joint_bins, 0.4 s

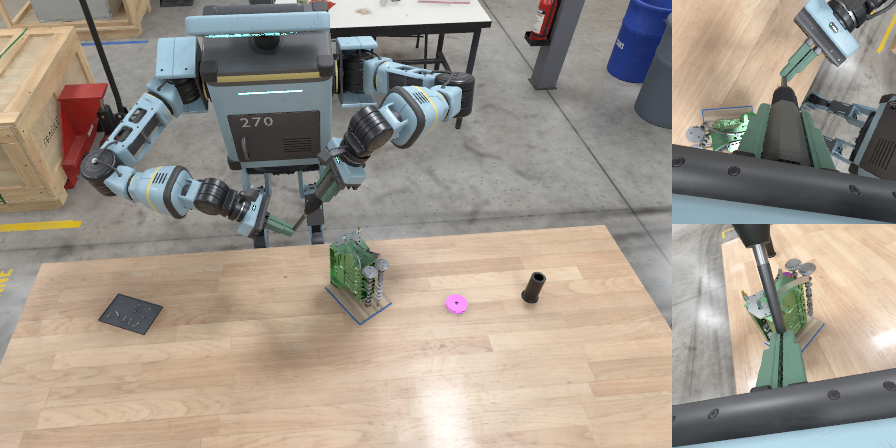R joints 85 38 -79 111 -94 34 -15, 458 27 261, 15 86 -50, 98 -18 -1, 2. L joints 123 41 -90 95 -56 79 -16, 474 119 405, -9 -48 -87, -93 -28 25, 31. Torso joints 475. Base. Camera 1338 77 1191, -69 6 -72, 9 100 0

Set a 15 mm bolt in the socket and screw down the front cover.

128 128 128 128 127 127 128 0 128 128 128 128 128 128 128 0 128 128 128 128
